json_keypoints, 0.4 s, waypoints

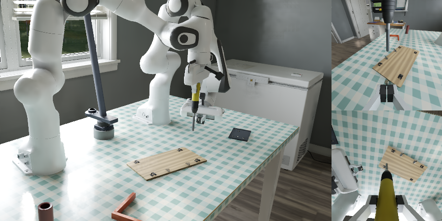R 438 101 307, 1 1 -100, 17 -98 -1, 29. L 396 223 127, 33 -91 -26, -94 -34 0, 2. Camera 1085 -1031 635, -55 78 -31, 81 59 5
{"right": {"points": [436.6, 100.4, 427.2, 433.4, 125.6, 307.3, 442.0, 77.0, 307.0]}, "left": {"points": [355.9, 331.9, 158.9, 385.5, 219.5, 127.2, 405.9, 227.0, 127.2]}}

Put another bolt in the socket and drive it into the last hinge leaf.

{"right": {"points": [436.7, 100.4, 428.0, 436.0, 111.1, 308.1, 439.5, 91.4, 307.9]}, "left": {"points": [377.1, 283.2, 133.9, 407.3, 172.4, 97.6, 426.1, 179.3, 97.9]}}
